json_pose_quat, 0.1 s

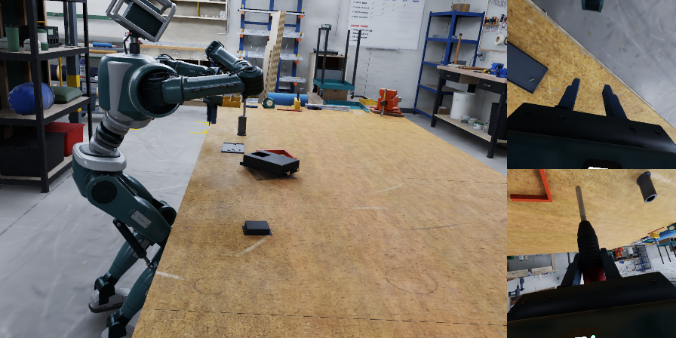R 486 -23 284, 78 13 -62, -17 99 0, 33. L 426 199 87, 0 0 -100, 0 100 0, 43. Base. Camera -384 -1720 511, 46 84 -30, 89 -46 6
{"right": {"position": [0.486, -0.023, 0.284], "rotation": [0.436, -0.076, 0.896, 0.036], "gripper": 0.033}, "left": {"position": [0.426, 0.199, 0.087], "rotation": [0.002, 0.000, -1.000, -0.002], "gripper": 0.043}, "base": [0.000, 0.000, 0.000]}

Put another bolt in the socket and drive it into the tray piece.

{"right": {"position": [0.486, -0.023, 0.285], "rotation": [0.436, -0.075, 0.896, 0.036], "gripper": 0.000}, "left": {"position": [0.425, 0.199, 0.087], "rotation": [0.001, 0.000, -1.000, -0.001]}, "base": [0.000, 0.001, -0.050]}
